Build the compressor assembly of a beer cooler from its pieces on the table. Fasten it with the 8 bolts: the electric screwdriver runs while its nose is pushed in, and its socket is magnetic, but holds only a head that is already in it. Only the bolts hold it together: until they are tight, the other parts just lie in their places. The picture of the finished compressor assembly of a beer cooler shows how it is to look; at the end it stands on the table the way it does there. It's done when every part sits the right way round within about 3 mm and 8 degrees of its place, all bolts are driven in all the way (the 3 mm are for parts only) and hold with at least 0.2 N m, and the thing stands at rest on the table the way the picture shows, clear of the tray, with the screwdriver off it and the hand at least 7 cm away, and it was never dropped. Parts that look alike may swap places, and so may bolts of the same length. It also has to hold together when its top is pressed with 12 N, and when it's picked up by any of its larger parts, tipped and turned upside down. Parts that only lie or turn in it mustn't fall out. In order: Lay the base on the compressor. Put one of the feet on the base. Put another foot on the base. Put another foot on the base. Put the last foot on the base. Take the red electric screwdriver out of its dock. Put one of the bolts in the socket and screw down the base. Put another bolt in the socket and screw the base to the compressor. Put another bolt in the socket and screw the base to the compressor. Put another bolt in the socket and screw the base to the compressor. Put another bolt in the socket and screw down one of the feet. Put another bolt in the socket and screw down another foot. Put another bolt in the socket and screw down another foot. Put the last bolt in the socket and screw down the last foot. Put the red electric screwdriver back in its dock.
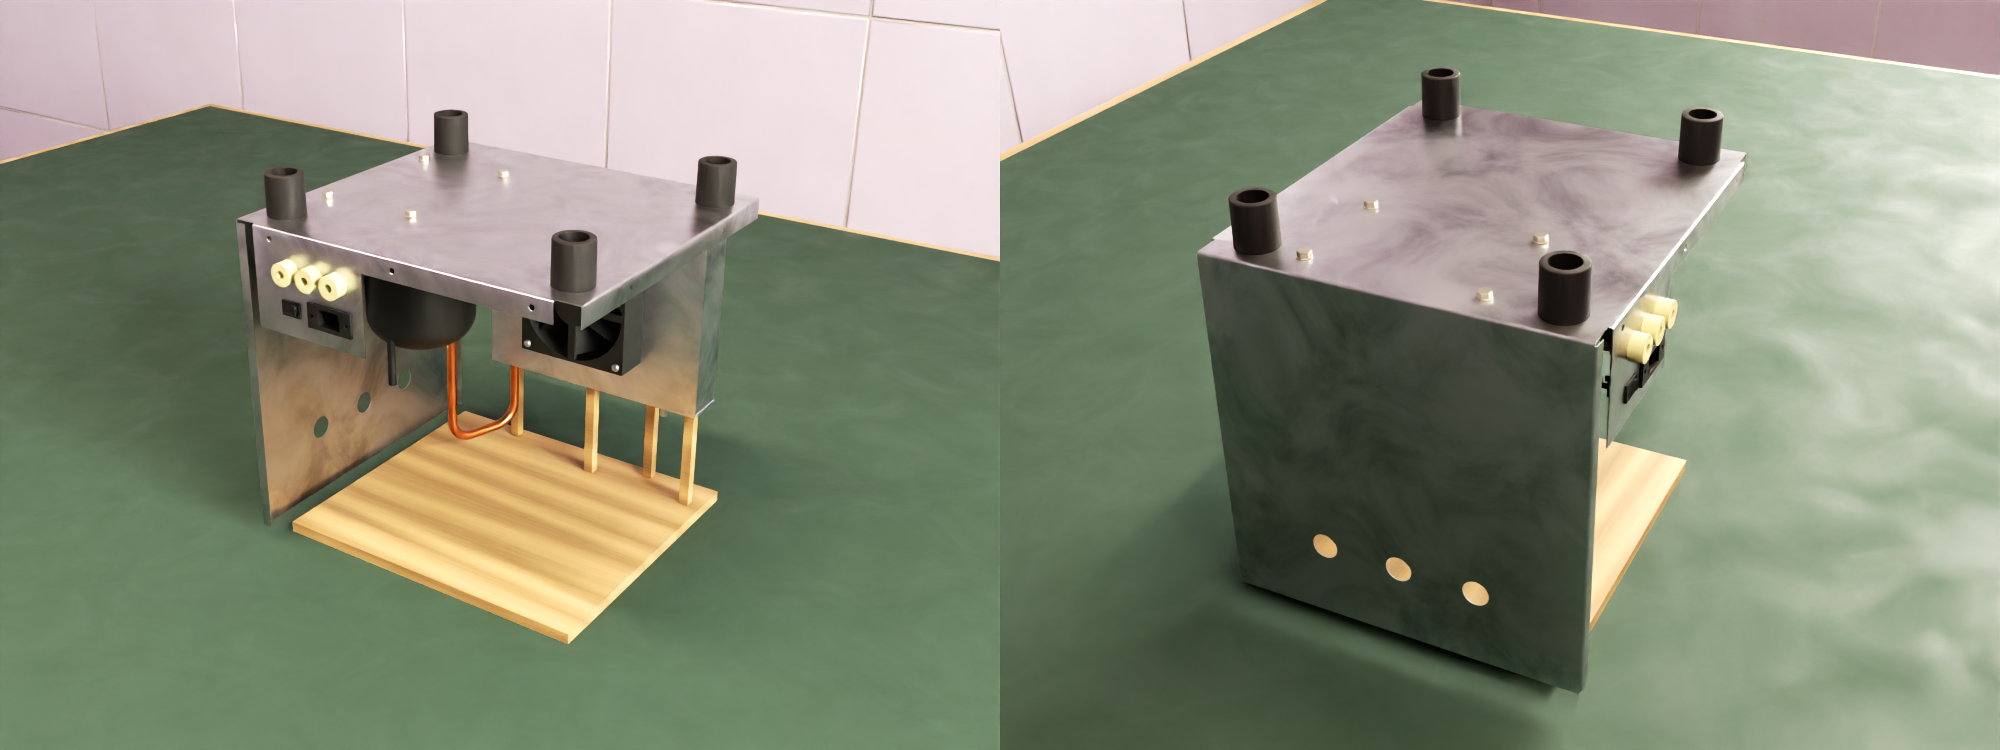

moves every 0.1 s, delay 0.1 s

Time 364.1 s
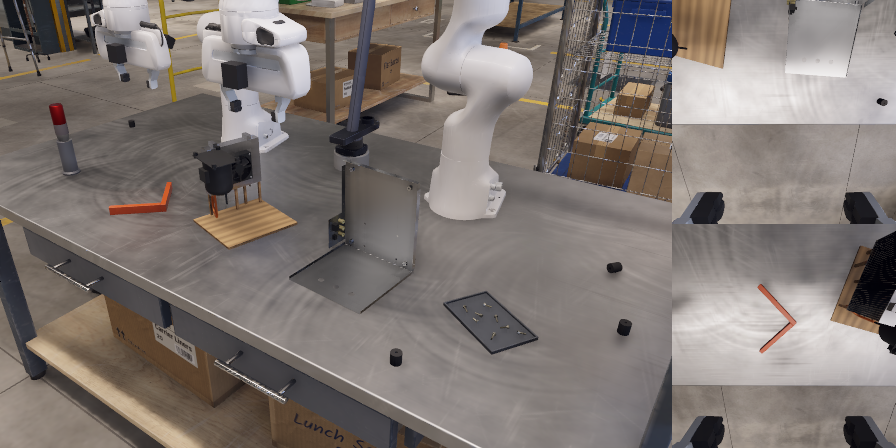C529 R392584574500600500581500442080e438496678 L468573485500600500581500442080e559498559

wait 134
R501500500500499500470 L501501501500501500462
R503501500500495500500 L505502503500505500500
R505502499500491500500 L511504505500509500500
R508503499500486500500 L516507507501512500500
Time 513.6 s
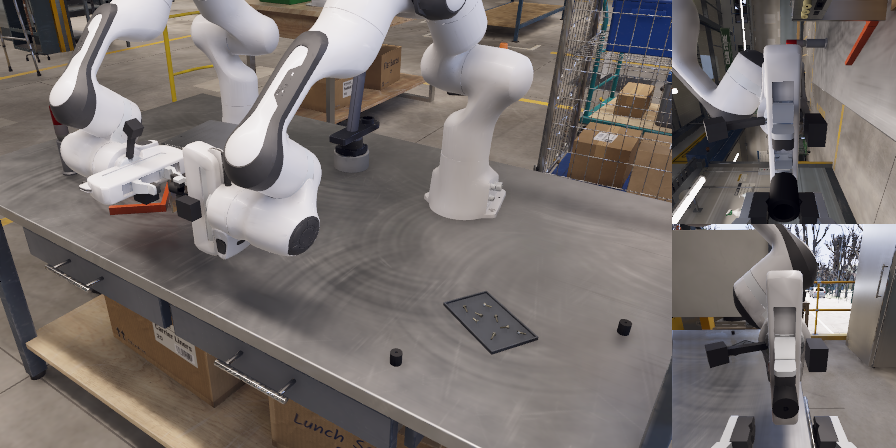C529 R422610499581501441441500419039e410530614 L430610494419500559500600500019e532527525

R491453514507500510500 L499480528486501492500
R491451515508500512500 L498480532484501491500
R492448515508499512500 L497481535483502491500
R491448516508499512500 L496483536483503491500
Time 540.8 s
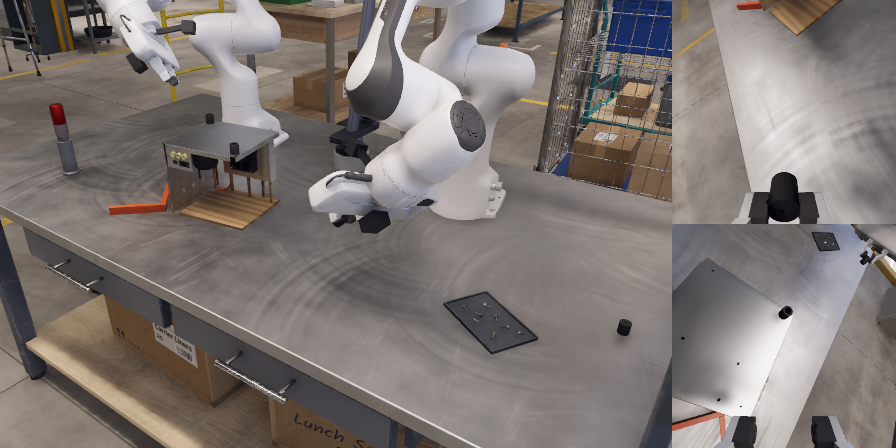C529 R415580562554574460497454411037e422496685 L501612472441568542578535552019e559503541

R528499477485492494500 L486476522516495508500
R528498476484492495500 L485477524516495508500
R527499475484493495500 L486476524516495508500
R527499476483494495500 L486476523517496508500
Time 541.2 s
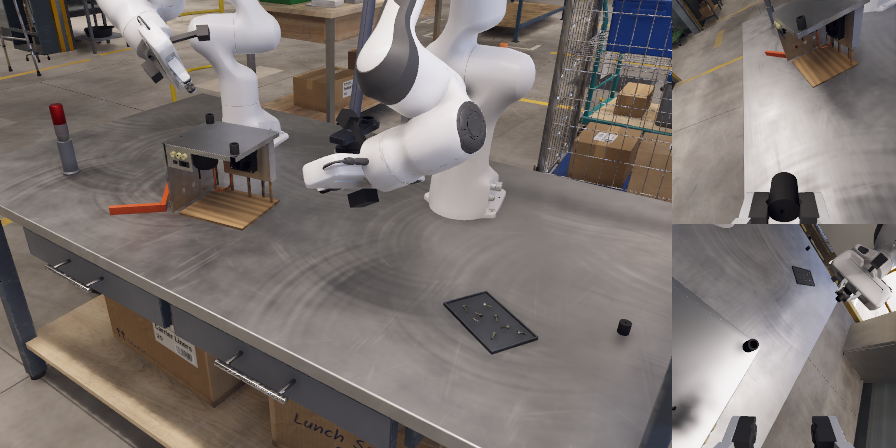C529 R427579551564560452504435424037e422495677 L495602482430551550569529567019e562501545

R528500476483494496500 L485477523517497508500
R528500476483494496500 L485477523517498508500
R528499476483495496500 L486476523517498507500
R528498476483496496500 L486475522517498507500
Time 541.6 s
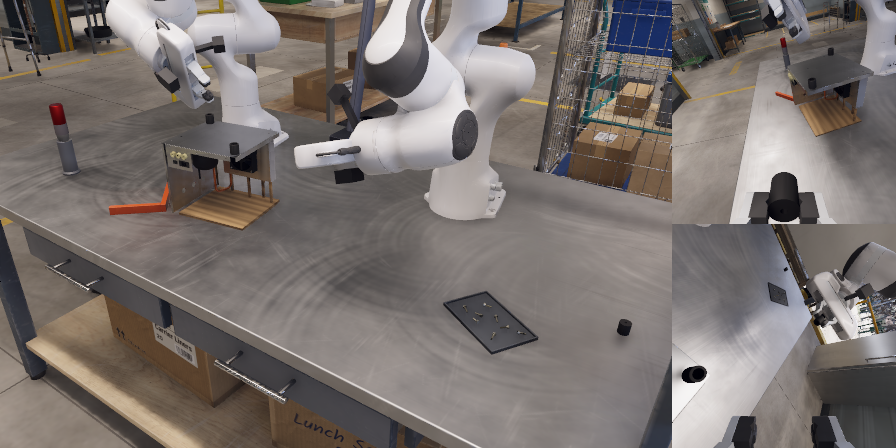C529 R439579541572543446507418443037e424496666 L489592493423530556562519576019e564500549

R529498476483496496500 L487475522517498507500
R528499477482497496500 L487478521515499507500
R528499477482497496500 L485481522514500506500
R528499476482498496500 L484486519510500505500
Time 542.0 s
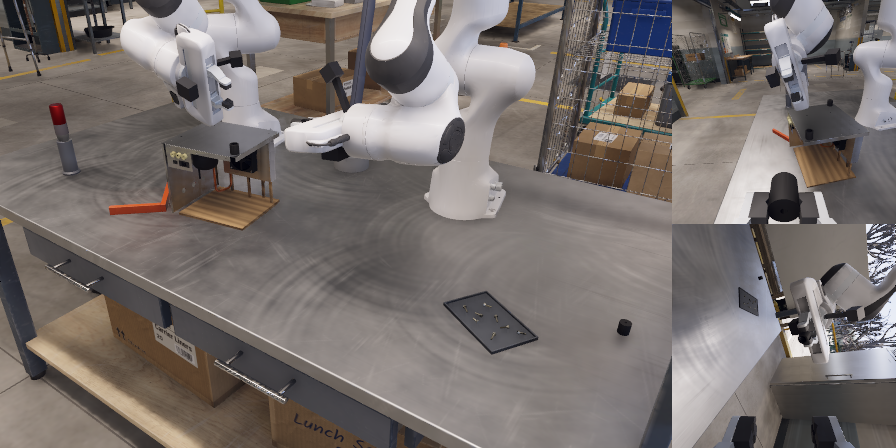C529 R451578530578525442505406466037e428498656 L483581502419509558559505581019e566498552

R527499475482499496500 L484494515
R527499477484499497500 L488499509
R526499479486499497500
R524498482490500497500e513510482 L500500500
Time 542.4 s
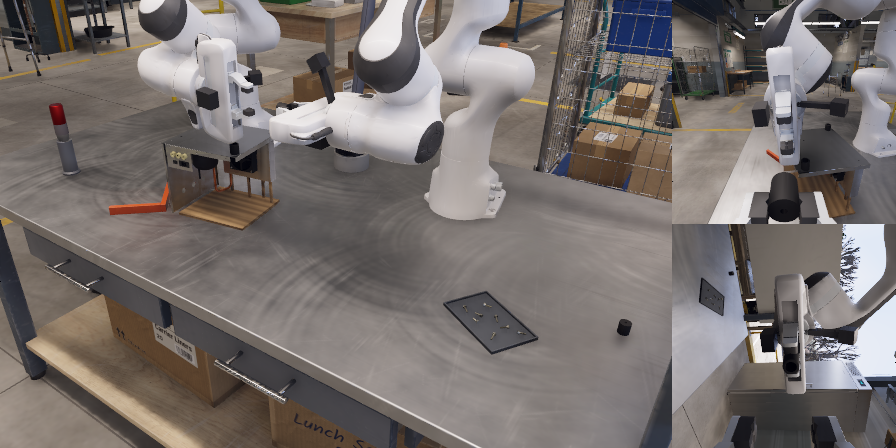C529 R463578520580507441502400491037e433503644 L477578509419500559559500581019e565498554

R520500485 L500500500
R513499490
R505500496500501500500
hold
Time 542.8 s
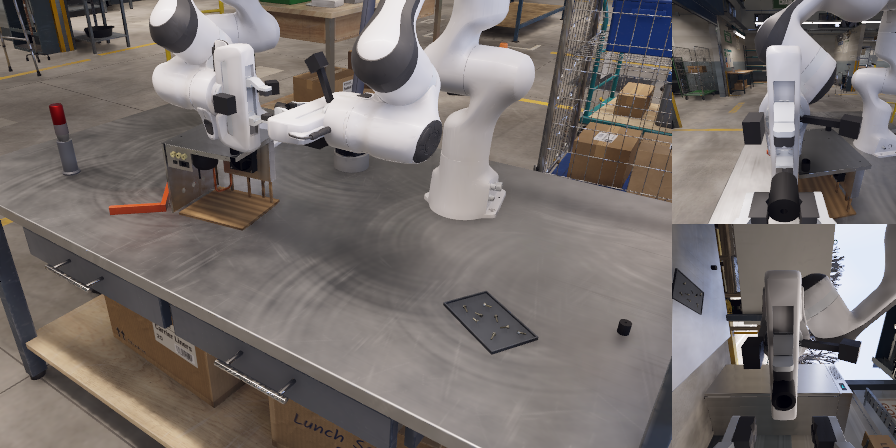C529 R471578513581500441500400500037e437506638 L477578509419500559559500581019e565498554

hold
hold
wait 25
R504500497
R508499495
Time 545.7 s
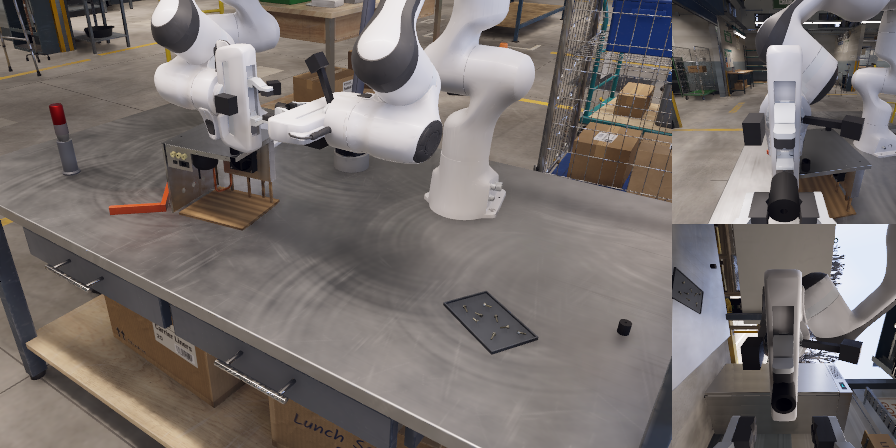C529 R471578513580500440500400500037e437506638 L477578509419500558558500581019e565498554

R509500495
R507500495
R506500495
R506500495
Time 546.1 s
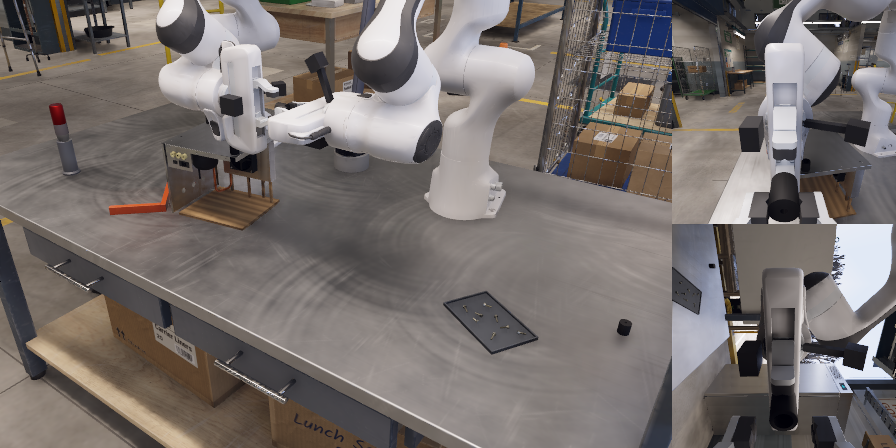C529 R474578511580500440500400500037e438507637 L477578509419500559559500581019e565498554

R504500497
hold
hold
R500500500500500500464
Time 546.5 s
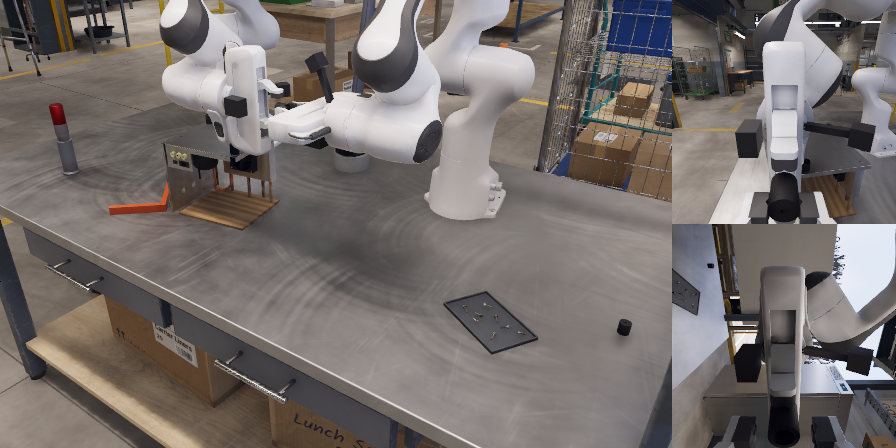C529 R476578510580500440500400500037e439508636 L477578509419500559559500581019e565498554

hold
hold
hold
hold
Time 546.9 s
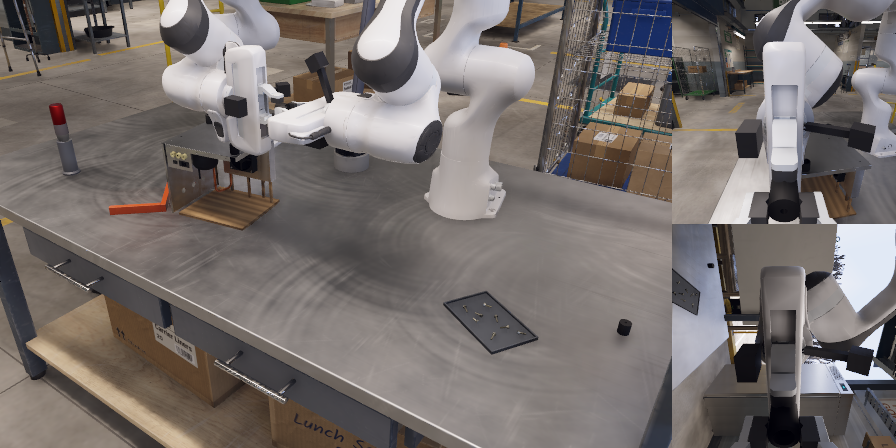C529 R476578510580500440500400500019e439508636 L477578509419500559559500581019e565498554

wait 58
L500500500500500500519
hold
hold
hold
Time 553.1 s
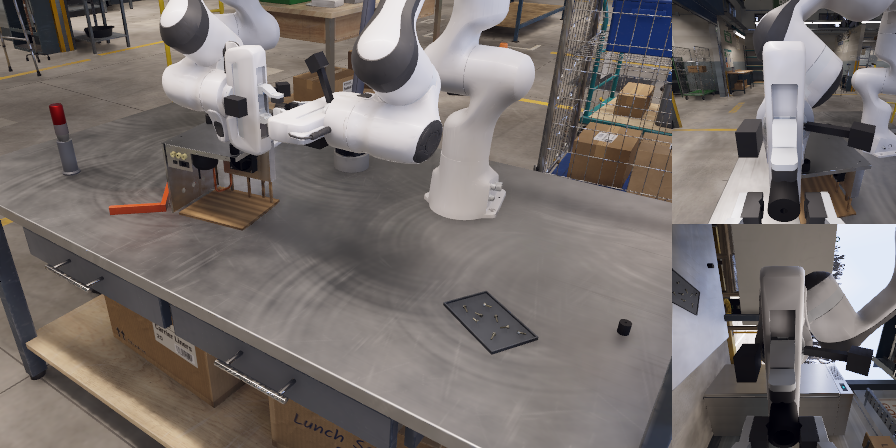C529 R476577510580500440500400500019e439508636 L477578509419500559559500581034e565498554

hold
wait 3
R498500502 L502500498
R490500507 L511501492
R484501513501500501500 L522503486499500498500
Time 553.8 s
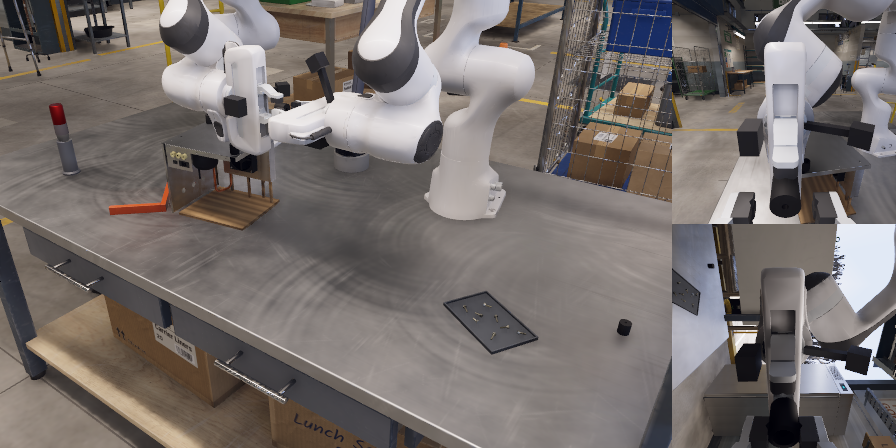C529 R475578511580500440500400500019e439507636 L477578508419500559559500581038e565498554

R485504519504500506500 L534510483496500494500
R491506523507499510500 L542516483493500490500
R495508524509499513500 L546520483491500487500
R496510524510500515500 L546522484490501485500
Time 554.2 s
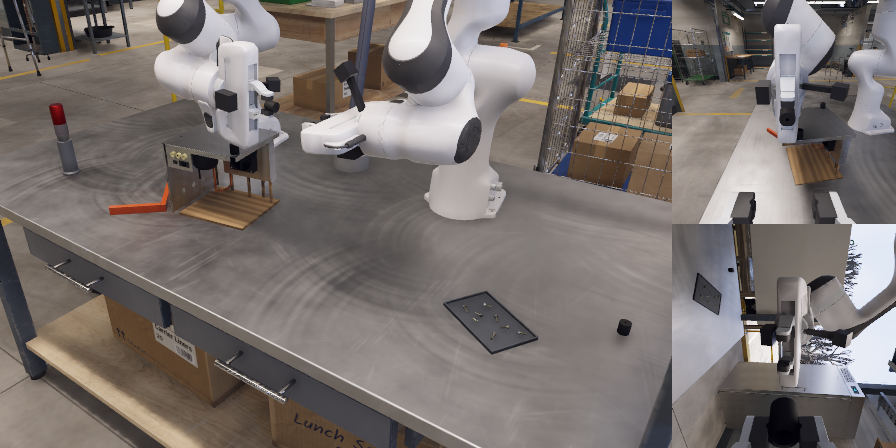C529 R470579519580511441509401493019e436504643 L493583501419513558558500581038e568498554

R497509524511500516500 L546522484490501485500
R497509524511500515500 L547522484490500485500
R497508524511499515500 L547522485489500485500
R498508525511499515500 L548522486489500484500
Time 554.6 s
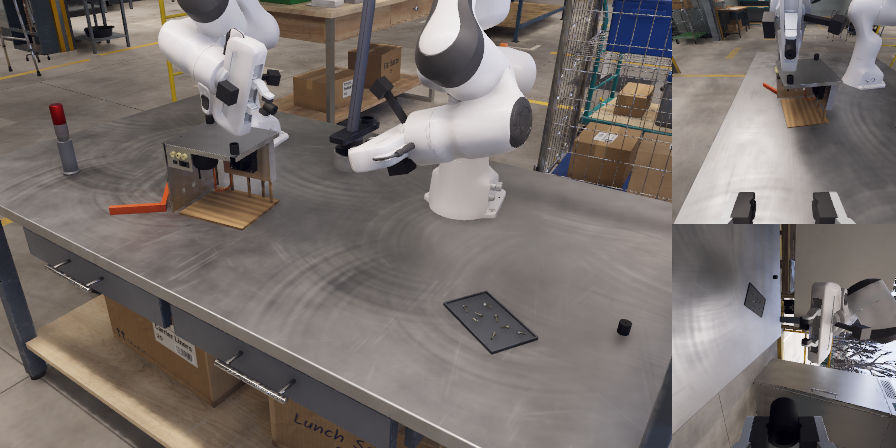C529 R468584530574537444530407478019e434499652 L513592494424538554558500581038e572497556

R497508525510500516500 L548522486489501484500
R497509525510500516500 L548522485489501484500
R497510525511500515500 L547522483490500485500
R497510524511499515500 L547522483490500485500
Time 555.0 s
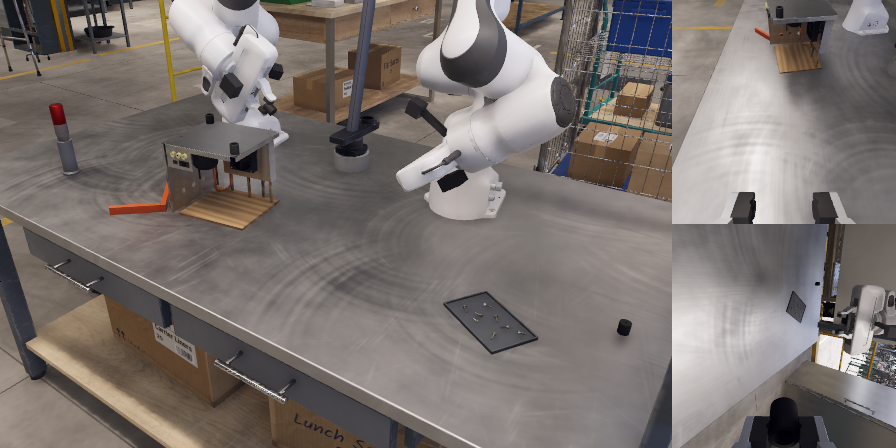C529 R467587540564561453549421464019e432497661 L534602487436561546558500581038e576497557

R496509524510499515500 L548523483489500484500
R497508524510500515500 L547522484489500484500
R496508524510500515500 L546522484489500484500
R497508525510499515500 L546523484489500484500
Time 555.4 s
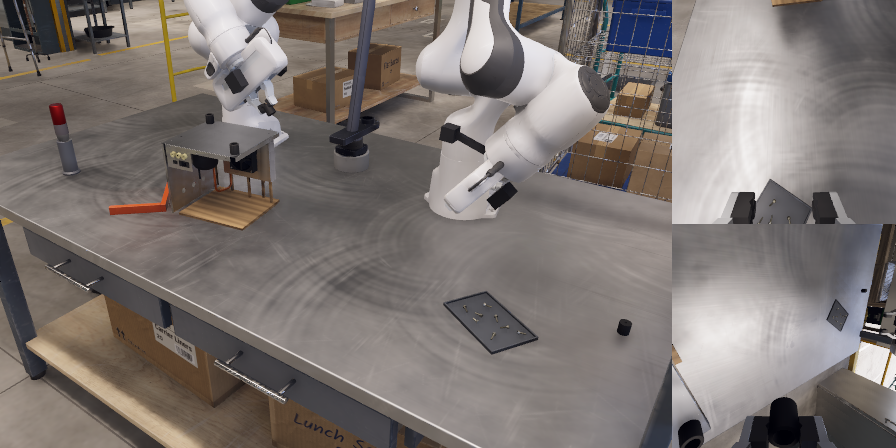C529 R466591551548580464565440453019e430496668 L554611480450579535558500581038e577497557

R497508525510500515500 L547523483489500484500
R498508525511500514500 L548523483489500484500
R496508525511499514500 L548523483489500485500
R495507525510499515500 L548521484489500485500
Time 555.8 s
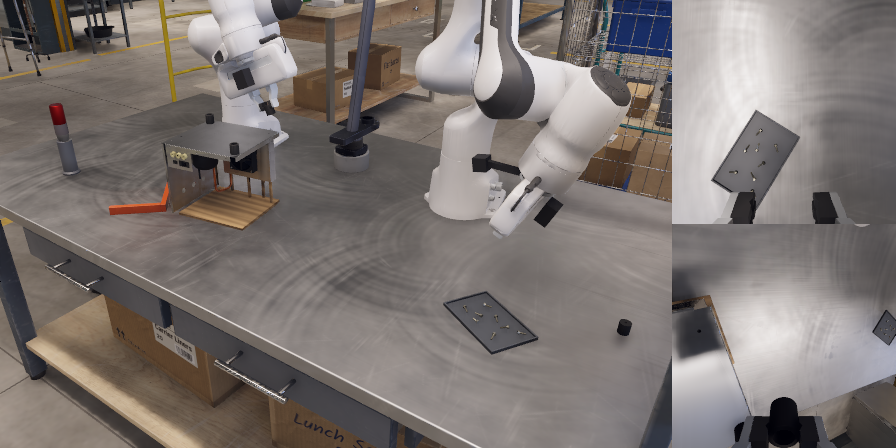C529 R464594562530593478575463445019e429495674 L574621472469593522558500581038e578497553

R496507526510499515500 L547521484490500484500
R496508526511500514500e499500506 L547521483489500484500
R496509524510500513500 L546522482489500484500
R496510521509499511500 L545521482489500484500
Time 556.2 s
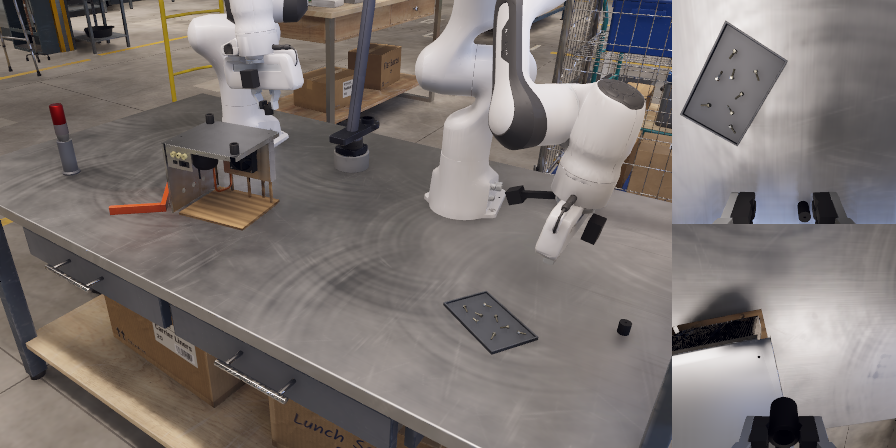C529 R462598573509599493580489442019e430495679 L595630465490599507558500581038e577500546

R497515513506499507500 L546521483489500484500e494513470
R498517505502500503500 L547521484489500485500
R500511501 L547522484490500485500
L542522485491500487500
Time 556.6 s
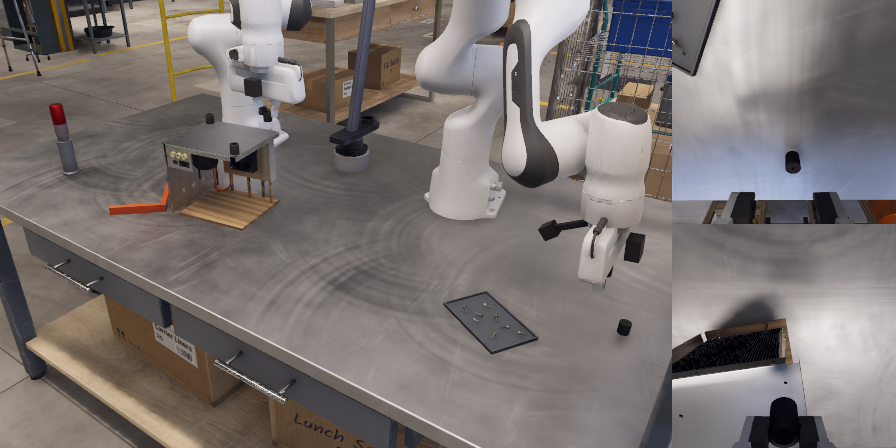C529 R461604578500600500581500442019e431495677 L614638457511599492558500581038e576505534

L525522490494500492500
L510520496497500496500
L501512499
hold
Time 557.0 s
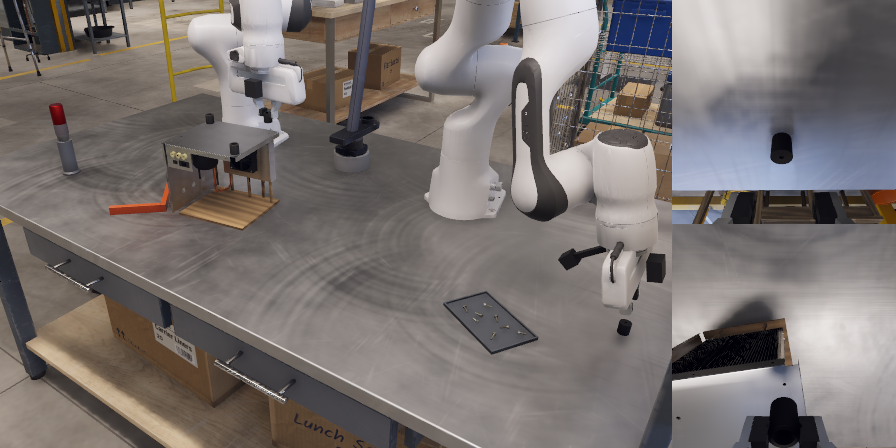C529 R462604577500600499581500442019e431495677 L624647454521597486558500581038e576513522

L500500499
hold
hold
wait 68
R500502500 L500502500
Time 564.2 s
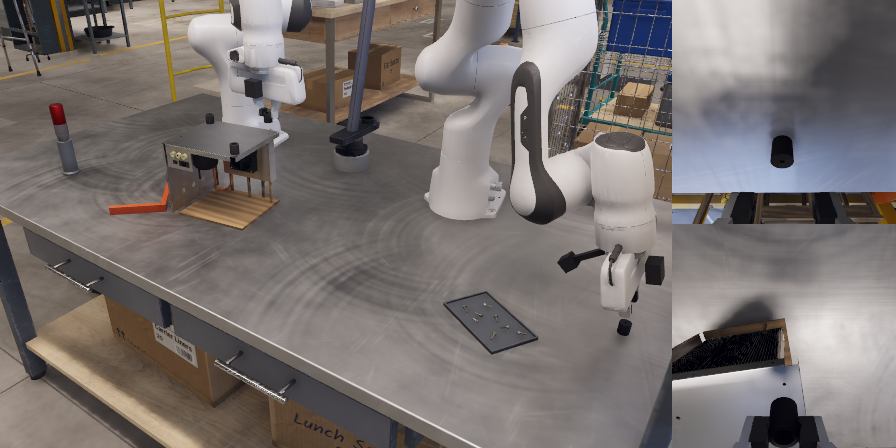C529 R462604577500600499581500442019e431495677 L624647454521597485559500581038e576514521

R500509500499500501500 L501509498
R501514499498500502500 L502515497
R501513500 L502517499
R500509500 L502515499
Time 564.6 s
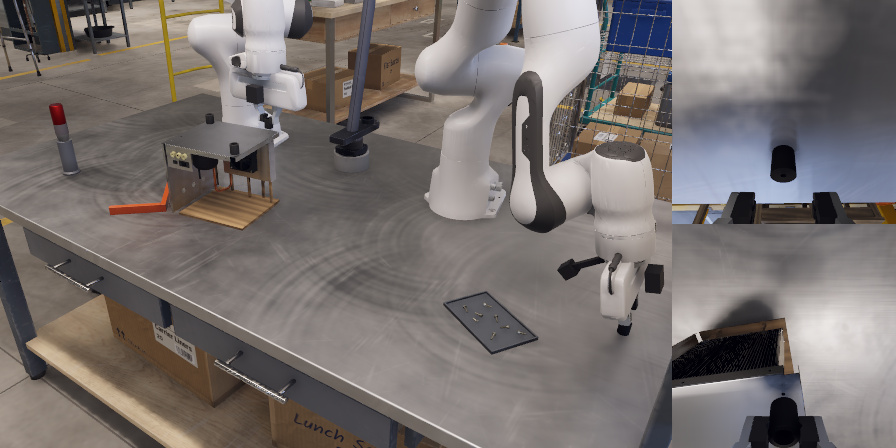C529 R462608577498600498581500442019e432495675 L624652453521597485559500581038e577516518

R499506500 L501513500
R499503500 L500510500
R500501500 L500505500
R500501500
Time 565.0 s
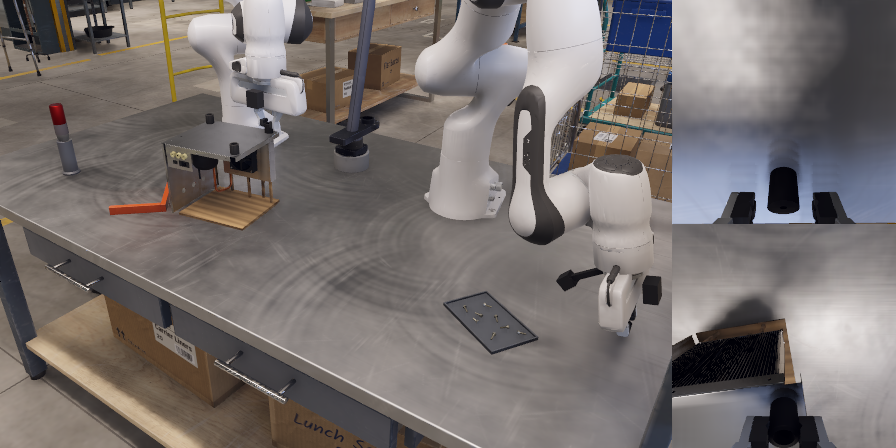C529 R462610577498600498581500442019e432495673 L624657453521597485559500581038e579520515

L500500500
hold
L499500500500500500462
hold
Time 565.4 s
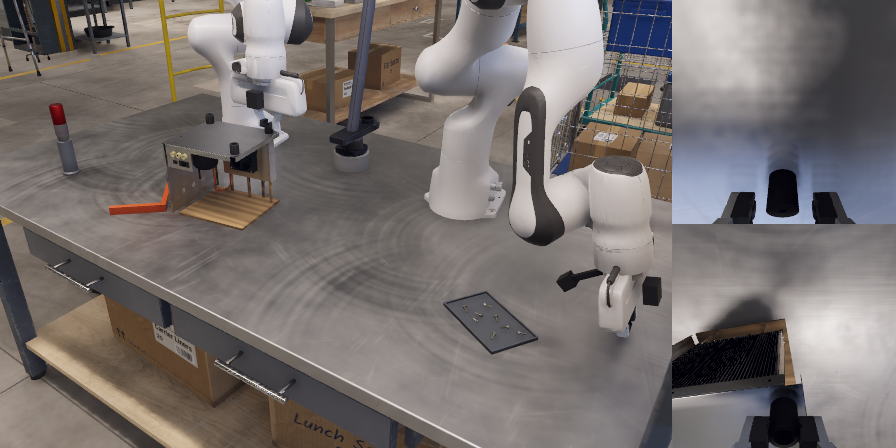C529 R462610577498600498581500442019e432495673 L625657453521597485559500581038e579520514

L500500500
hold
hold
hold
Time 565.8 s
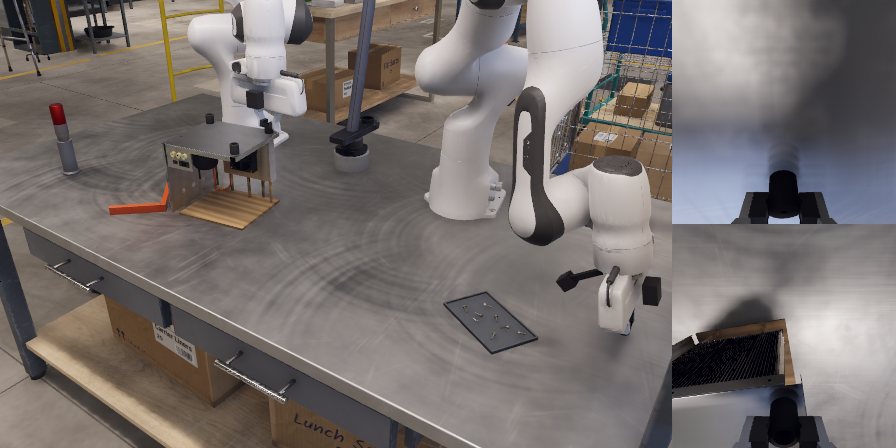C529 R462610577498600498581500442019e432495673 L624657453521597485558500581019e579520514

R500500500500500500515
R500500500500500500511
hold
hold
hold
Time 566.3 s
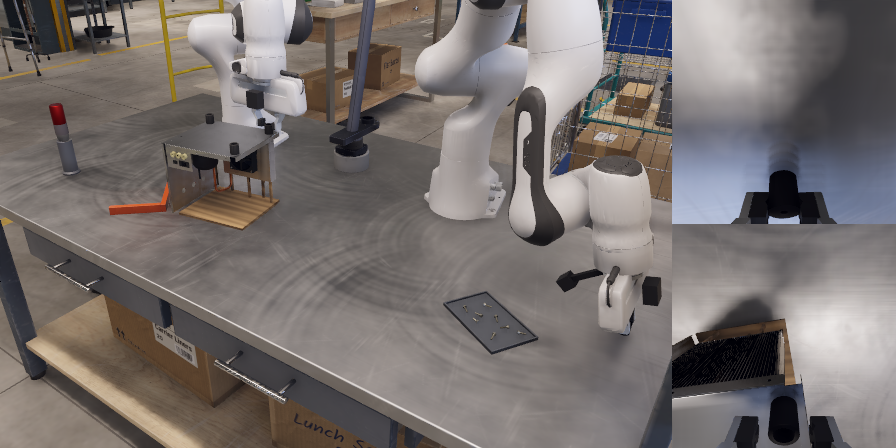C529 R462610577498600498581500442031e432495673 L624657453521597485558500581019e579520514

hold
L500498500
L500492500
L500487499
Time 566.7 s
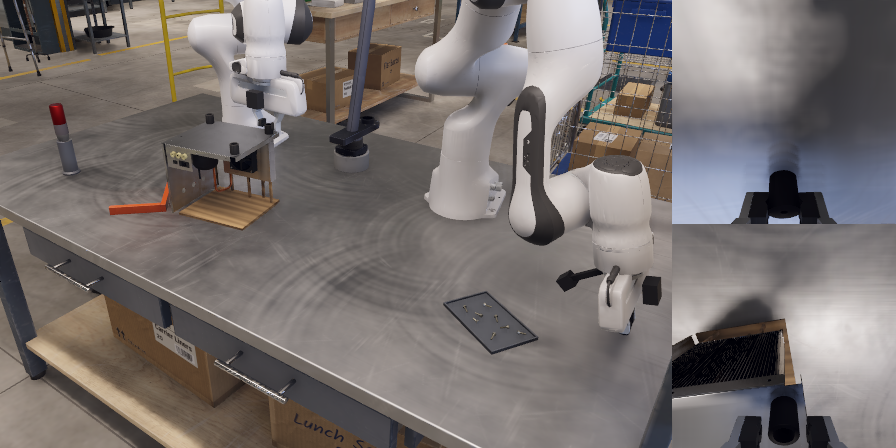C529 R462610577498600498581500442030e432495673 L624656453521597485559500581019e579520514

L500486499
L499489500
L499494500
L500498500
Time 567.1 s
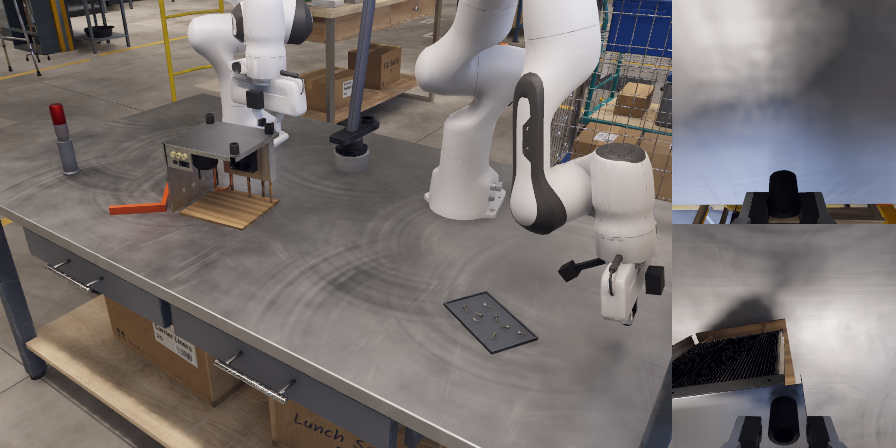C529 R462610577498600498581500442030e432495673 L624651453521597485559500581019e578516518

hold
hold
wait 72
R500498500 L499499500
R500489500 L495492502501500502500
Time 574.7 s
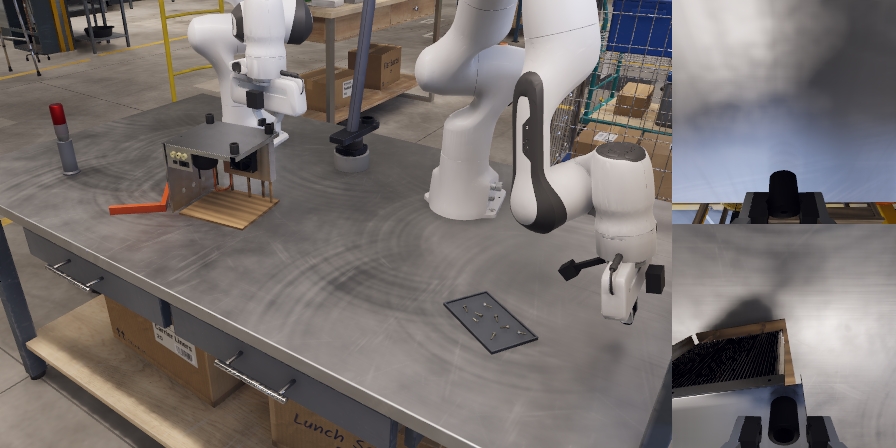C529 R462610577498600498581500442030e432495673 L624651453521597485558500581019e577516518

R501477499499500499506 L488486504503500505500
R505463493497500495500 L477483506506500509500
R509455487495500492500 L466485510510500513500
R513451482493499488500 L460485512511500515500
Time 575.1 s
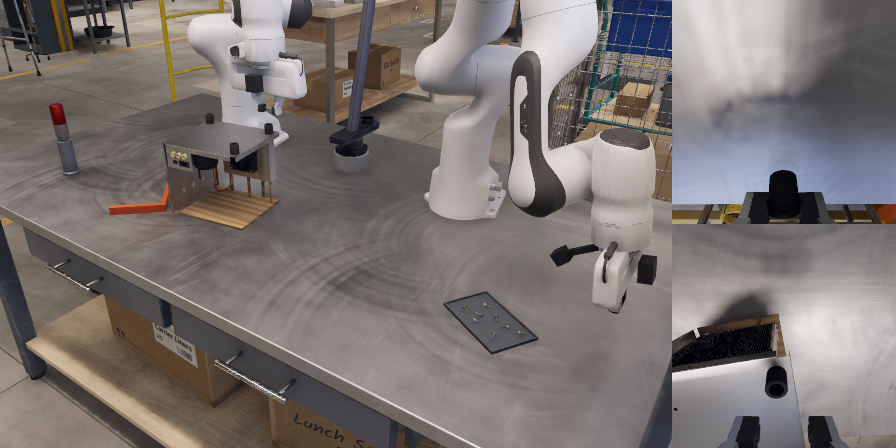C529 R463599575503600494581494442036e431495679 L617646455512599491558500581019e577512524

R515453479491499486500 L458485513511500516500
R518457474490500485500 L459485513512500517500
R521461469490500484500 L460483513512500517500
R524468464490499484500 L459482513512500517500
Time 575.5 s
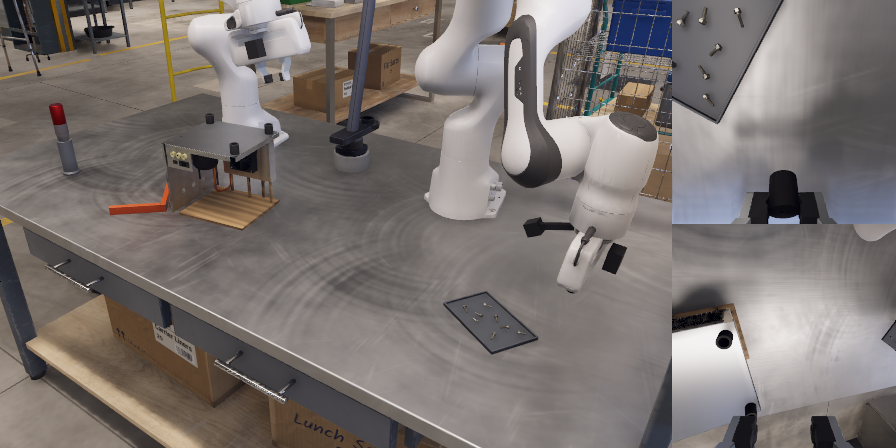C529 R470579565523595481578470445036e428495684 L600639461489599508558500581019e577506533

R526475460490499484500 L458482512511500517500
R528485456490500484500 L458483512511500517500
R529492453490500484500 L458483512512500517500
R529497453490500485500 L458483513512501517500
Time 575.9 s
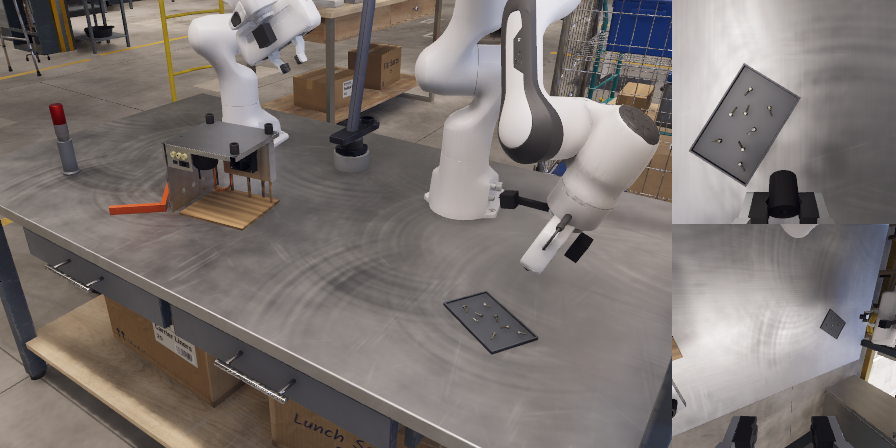C529 R481569547545584468569445452036e429495675 L582632467467592523558500581019e577503538

R529499452489500485500 L459484513512501516500
R529503452489500484500 L459484512512500516500
R529508453490500484500 L459485511512500517500
R528514456489500484500 L460485511511500517500
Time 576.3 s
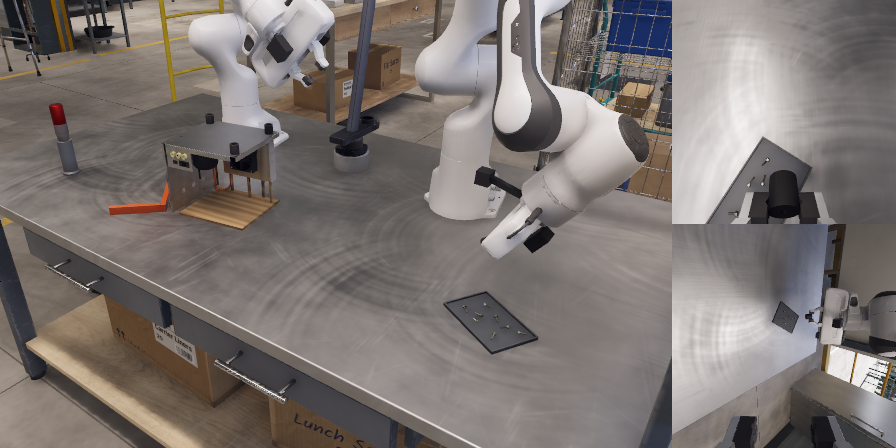C529 R493569527562566457554425463036e438498657 L564625472448577538559499581019e576502539

R525520460489500484500 L460485512511500517500
R522529465489500484500e518523460 L460483512512500517500
R519535469489500483500 L461482513512500517500
R517543474490500484500 L460483513512500517500
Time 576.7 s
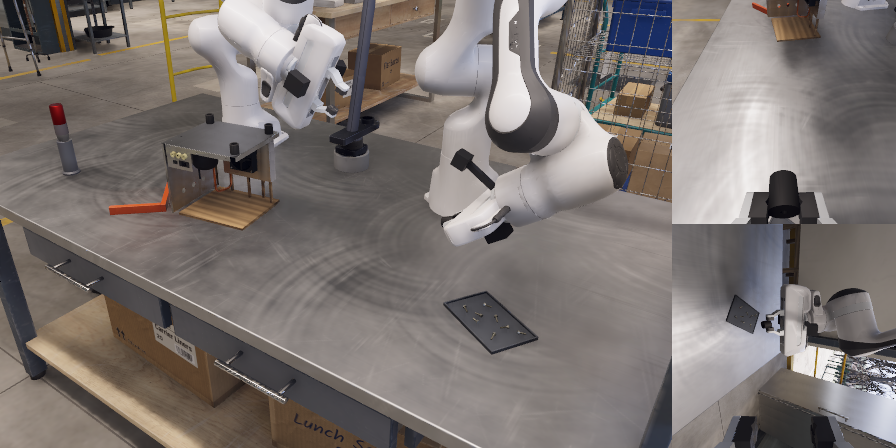C529 R504578510575542449535409477036e446507639 L548618478433555549559500581019e575504537

R512546478490500484500 L460484512511500516500
R511550481490500484500 L461487512510500515500
R510551482490500485500 L465490512509499513500
R512548484492500486500e508541467 L472497513506499508500
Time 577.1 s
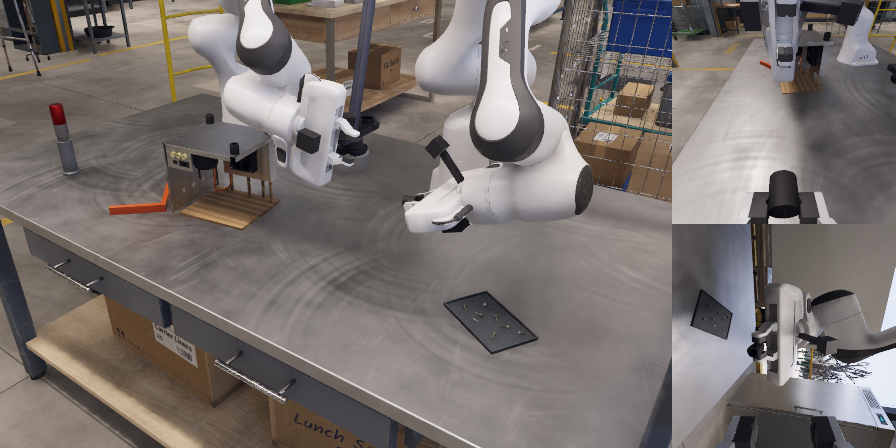C529 R509597500582516445514401492036e449520623 L531612483423532556559500581019e573505534

R512541483493500488500 L480502512
R516525485495500492500 L489503507
R517511488
R513500494 L500500500500500500500
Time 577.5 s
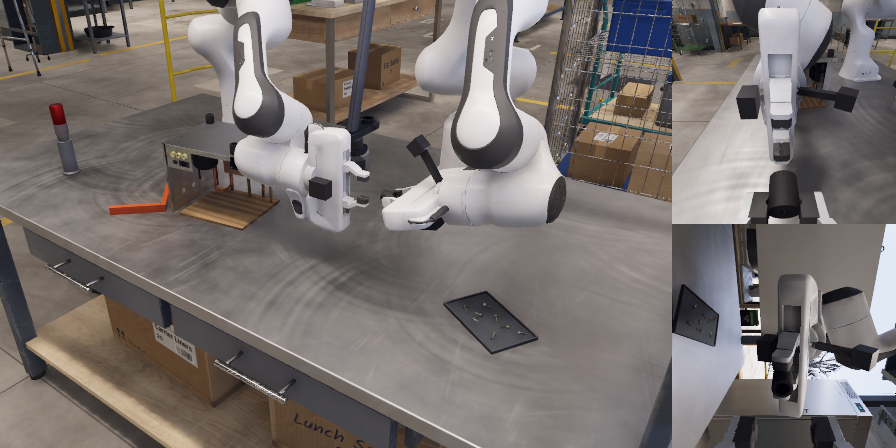C529 R516611493583499445499400501036e452536611 L524612488422526556558500581019e571506533

R504502498
hold
hold
hold
